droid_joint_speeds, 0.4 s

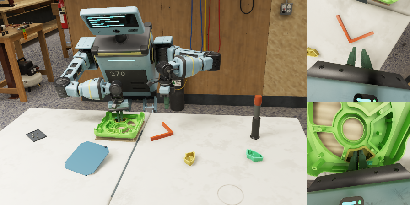R joints 103 13 -91 109 -107 91 82, 381 13 31, 0 0 -100, 25 -97 0, 5. L joints 118 63 -83 120 92 -96 -37, 439 299 158, -1 1 -100, -100 6 1, 16. Torso joints 368. Base. Camera 1893 494 868, -89 -16 -42, -15 99 -7

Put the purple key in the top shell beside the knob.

[0.00, 0.00, 0.00, 0.00, 0.00, 0.00, 0.00, 0.85, 0.00, 0.00, 0.00, 0.00, 0.00, 0.00, 0.00, 0.85, 0.000, 0.000, 0.000, 0.000]
